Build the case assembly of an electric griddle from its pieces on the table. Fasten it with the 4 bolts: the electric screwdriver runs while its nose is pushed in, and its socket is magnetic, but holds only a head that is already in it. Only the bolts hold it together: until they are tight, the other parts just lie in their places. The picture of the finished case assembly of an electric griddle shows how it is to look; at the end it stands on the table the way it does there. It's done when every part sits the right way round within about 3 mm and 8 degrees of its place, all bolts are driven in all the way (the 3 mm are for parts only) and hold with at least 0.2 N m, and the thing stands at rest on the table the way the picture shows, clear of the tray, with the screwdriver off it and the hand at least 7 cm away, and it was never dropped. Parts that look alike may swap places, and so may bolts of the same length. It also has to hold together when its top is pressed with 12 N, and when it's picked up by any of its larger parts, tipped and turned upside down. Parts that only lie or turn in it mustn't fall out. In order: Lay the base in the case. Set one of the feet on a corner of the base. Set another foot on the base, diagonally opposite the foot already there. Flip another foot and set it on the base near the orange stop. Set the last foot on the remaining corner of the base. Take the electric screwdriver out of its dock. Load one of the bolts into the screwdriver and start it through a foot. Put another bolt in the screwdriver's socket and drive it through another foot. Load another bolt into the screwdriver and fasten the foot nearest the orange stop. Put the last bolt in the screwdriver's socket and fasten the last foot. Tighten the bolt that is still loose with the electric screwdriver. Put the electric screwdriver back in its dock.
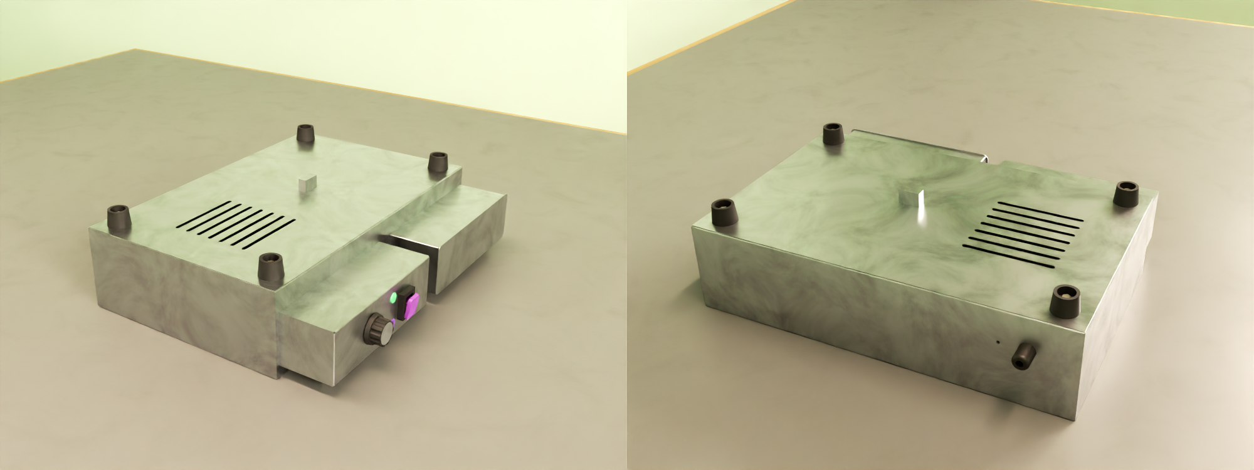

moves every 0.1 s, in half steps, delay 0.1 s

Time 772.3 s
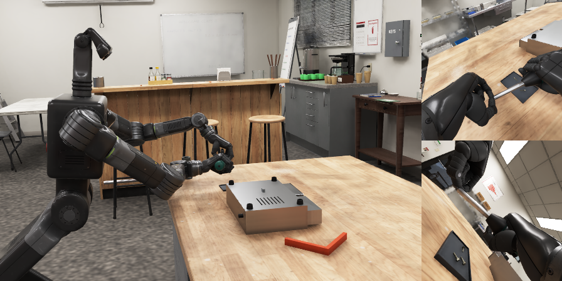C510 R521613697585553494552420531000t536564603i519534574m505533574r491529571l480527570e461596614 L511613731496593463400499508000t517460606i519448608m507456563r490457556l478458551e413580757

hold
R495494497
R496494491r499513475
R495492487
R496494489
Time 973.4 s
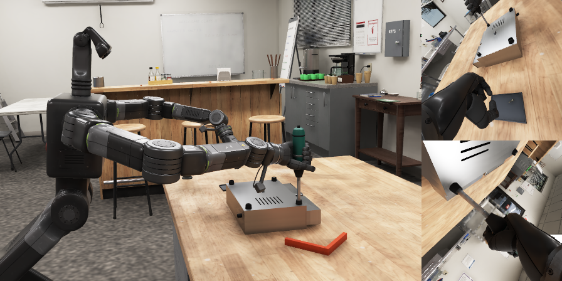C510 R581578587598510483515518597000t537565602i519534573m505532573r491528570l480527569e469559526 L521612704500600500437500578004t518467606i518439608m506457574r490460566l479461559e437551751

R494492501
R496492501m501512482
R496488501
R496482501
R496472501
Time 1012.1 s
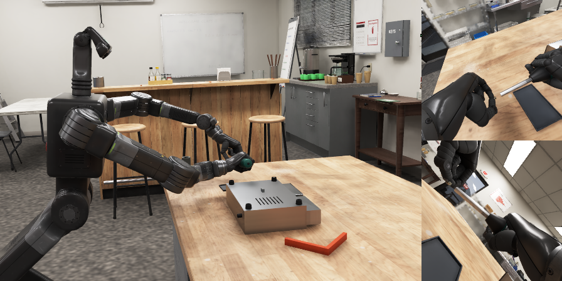C510 R542612697584552515543420541000t536565602i519534573m505532573r492528570l479528569e470589606 L523613732506592462402499482000t518460606i519448608m507456563r490457556l478458551e422547761

hold
hold
Rm500512482l497513479
hold
hold
Rt497507496l498513479
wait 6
Rm501512483
Rl498513478
hold
Rr498514481
Rt498507496
Rm500512483
Rl499514478
hold
hold
hold
Rl498513478
Rt497507495i503510480m499512483
hold
R498496498l498513479
R497496503
R495496507
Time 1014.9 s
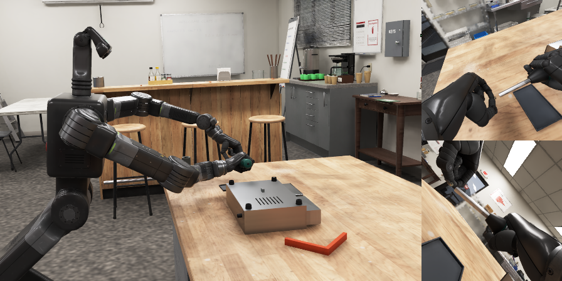C510 R542612698584552515543420541000t537566601i520534573m505532573r491528570l479527569e470589607 L523613732506592462402499482000t518460606i519448608m507456563r490457556l478458551e422547761

R495496507r498514480
R495496505
R497498503
R497498503t497507497m500512483
hold
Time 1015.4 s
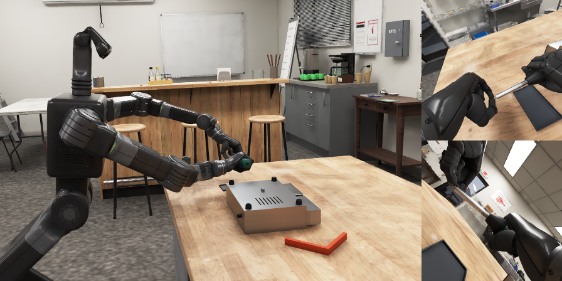C510 R542613700584552515543420541000t537565601i520534573m505532573r491528570l479527569e469589609 L523613732506592462402499482000t518460606i519448608m507456563r490457556l478458551e422547761

R494496501
R496496501
hold
hold
R500494500
R500492500498500500500
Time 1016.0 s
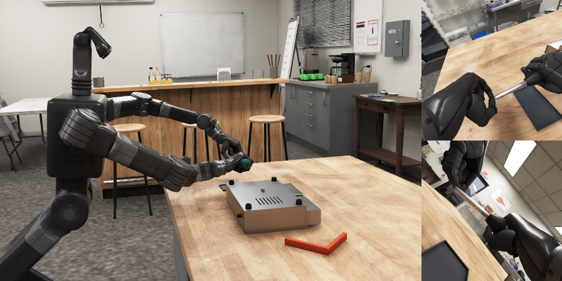C510 R541613700584553515543420541000t537565603i520534573m505532573r491528570l479527569e468589610 L523613733506592462402499482000t518460606i519448608m507456563r490457556l478458551e422547761

Rt497508495m501512483e503490505
R496494499
Rr499514481
R493496497
Li503516490
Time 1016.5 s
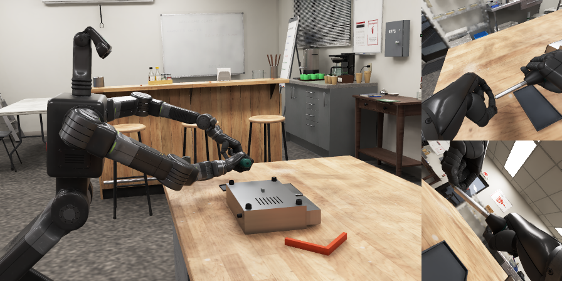C510 R542613700584552515543420541000t537565602i520534573m506532573r491528570l479527569e469588609 L523613733506592462402499482000t518460606i519448608m507456563r490457556l478458551e422547761

R496498499
R498498500
R497498503m500512483 Lt503480483
R497498505 Lm500499500
R495498507 Li503516489
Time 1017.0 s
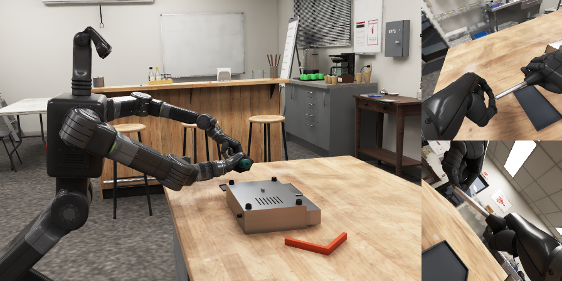C510 R541613701584552515543420541000t537565602i520534573m506532573r492528570l479527569e469588610 L523613733506592462402499482000t517460607i519448609m507455563r490457556l478458551e422547761

R496498509t496508495
R494496511
R492496512m499512483 Lt504480483
R492496510
hold
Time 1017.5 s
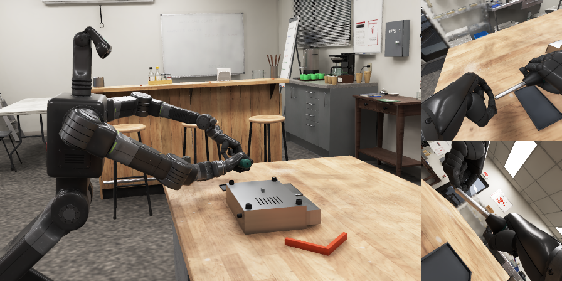C510 R541613702584552516543419541000t537565602i520534573m505532573r491528570l479527569e468588612 L523613733506592462402499481000t517460606i519448609m507455563r490457556l478458551e421547761

L500494490
R494494501
R497492495 Lt504481484
R497492488 Li503515490
R497492488r498514480
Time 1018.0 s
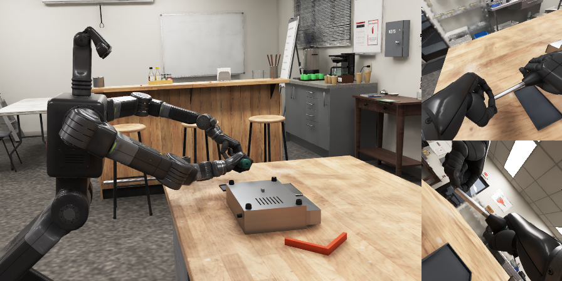C510 R541613702584552516543419541000t537565602i520534573m505532573r491528570l479527569e469588610 L523613733506592462402498481000t518460606i519449608m507455563r490457556l478458551e422547761

R498494490t497507495m500512482
hold
Ri502511480
hold
R499496496
hold
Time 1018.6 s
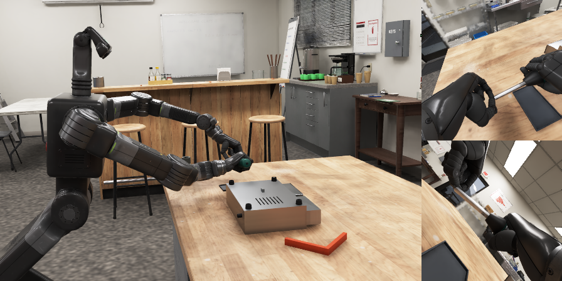C510 R541613700584552515543420541000t537565602i519534573m505532573r492528570l479527569e469588610 L523613732506592462402499482000t518460606i519449608m507455563r490457556l478458551e422547761

Rm501512483
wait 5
Rm500512483
hold
Rt497506497
hold
Lt504480483
hold
Rr499514481
Rm499512483 Li503514491
hold
hold
hold
Rl499514479
hold
hold
hold
Rl498513479
Rm500512483
hold
hold
Rt498506497
Rr498514480l498513479
Ri503511480
hold
hold
hold
Rt497507496
Rm501512482
hold
hold
hold
hold
Rt497507495m500512483
hold
hold
hold
Lt503486490i502509495
Lt501496498i501502499
Rm499512483 Lt500501500i500499500
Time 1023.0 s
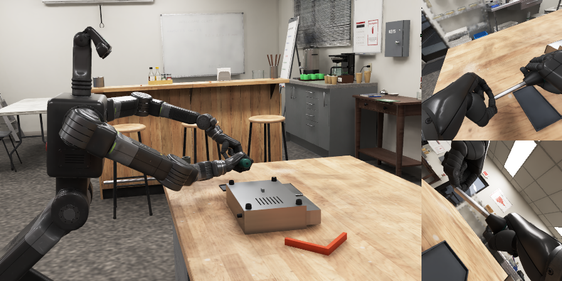C510 R541613700584552514543420541000t537566601i520534573m506532573r491528570l479527569e469588610 L523613732506592462402499482000t518460607i519449608m507455563r490457556l478458551e422547761

Lt500502500
Rt496506497 Lt500503500i500498500
Lt500504500i499496500m500500501r500500501l500500501
Ri502511480 Lt500506500i499492500m500501505r500501502l500501504
Lm500502507r500502506l501503504
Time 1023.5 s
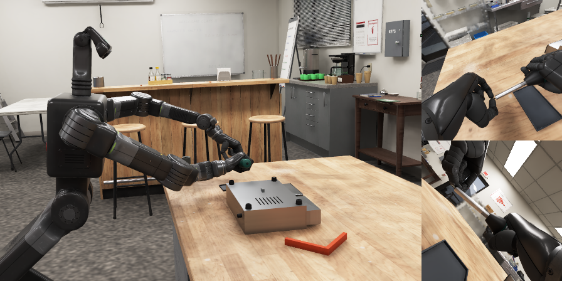C510 R541613700584552514543420541000t537565602i519534573m505532573r491528570l479527569e469588610 L523613732506592462402499482000t518465607i519443608m507455565r490458557l478459552e422547761

Lt499502500m499502508r500501504l500501504
Rr499514481 Lm499500506l500500503
Lr500500502l500500503
Rm500512483 Lm500500502
Lm500500501r500500502l501500502
Lm500500501r500500502
